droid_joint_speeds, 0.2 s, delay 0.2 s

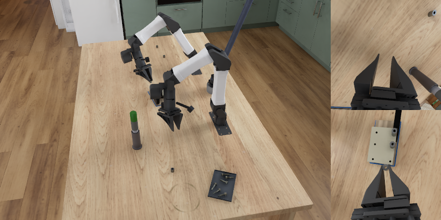R joints 14 31 88 69 57 74, 376 -87 75, -25 49 -83, 88 47 1, 14. L joints 2 -1 122 56 108 -58, 309 379 70, 6 31 -95, 85 48 21, 34. Camera 510 1535 1064, -11 -79 -60, -99 16 -4

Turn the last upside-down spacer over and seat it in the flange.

[0.02, 0.13, 0.03, -0.12, -0.15, 0.01, 0.87, -0.59, 0.24, -0.06, 0.11, 0.32, -0.60, 0.55]
